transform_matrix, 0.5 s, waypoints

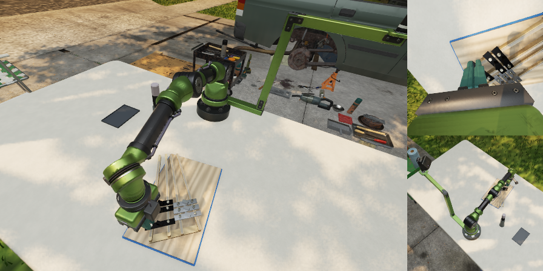R 605 90 47, 0 6 -100, -99 -10 0, 6. Camera 721 275 562, -66 -29 -69, -47 88 8
matrix: 0.104 -0.995 -0.004 0.605 -0.993 -0.104 0.064 0.090 -0.064 -0.003 -0.998 0.047; gripper: 0.006

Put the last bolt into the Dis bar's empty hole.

matrix: 0.104 -0.995 -0.004 0.605 -0.993 -0.104 0.064 0.090 -0.065 -0.003 -0.998 0.043; gripper: 0.000
